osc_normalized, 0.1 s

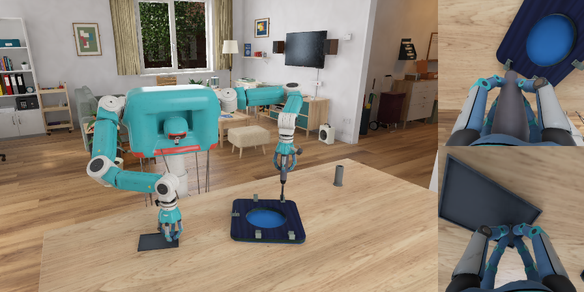R 472 -102 25, 0 0 -100, 42 91 0, 14, tips 0 -14 123, 14 0 123, 0 14 123, -14 0 123. L 378 417 190, -2 0 -100, 82 -57 -1, 22, tips 0 17 122, 18 0 122, 0 -18 122, -17 0 122. Base. Camera 1447 -210 703, -91 28 -32, 30 95 -2

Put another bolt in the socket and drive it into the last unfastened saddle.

[-0.004, 0.005, -0.022, 0.003, 0.003, -0.009, 0.77, 0.000, 0.000, 0.000, 0.000, 0.000, 0.000, 0.000, 0.000, 0.000, 0.000, 0.000, 0.000, -0.002, -0.007, -0.006, 0.000, 0.000, 0.000, 0.89, 0.000, 0.000, 0.000, 0.000, 0.000, 0.000, 0.000, 0.000, 0.000, 0.000, 0.000, 0.000, 0.000, 0.000, 0.000]
